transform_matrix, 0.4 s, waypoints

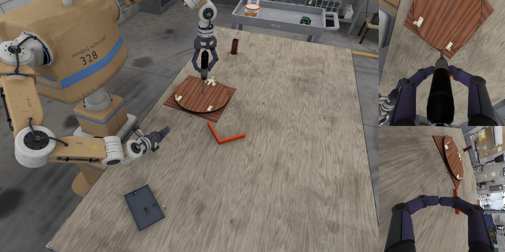R 422 -93 77, 12 88 -45, 52 33 79, 0, tips 0 -12 126, 0 3 124. L 491 171 254, 4 -5 -100, 82 57 0, 23, tips 0 19 146, 0 -20 146. Base. Camera 761 -697 824, -25 65 -71, 93 37 1
right matrix: -0.848 0.515 0.121 0.422 0.329 0.334 0.883 -0.093 0.415 0.789 -0.453 0.077; gripper: 0.000; thumb: 0.000 -0.012 0.126; index: 0.000 0.003 0.124
left matrix: -0.572 0.819 0.040 0.491 0.818 0.573 -0.053 0.171 -0.066 0.002 -0.998 0.254; gripper: 0.023; thumb: 0.000 0.019 0.146; index: 0.000 -0.020 0.146
base: 0.000 0.000 0.000

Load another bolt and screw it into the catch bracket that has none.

right matrix: -1.000 -0.029 0.010 0.446 -0.014 0.737 0.675 -0.172 -0.027 0.675 -0.737 0.062; gripper: 0.009; thumb: 0.000 -0.014 0.130; index: 0.000 0.013 0.130
left matrix: -0.571 0.820 0.043 0.492 0.818 0.572 -0.051 0.171 -0.067 0.006 -0.998 0.255; gripper: 0.008; thumb: 0.000 -0.004 0.135; index: 0.000 0.015 0.128
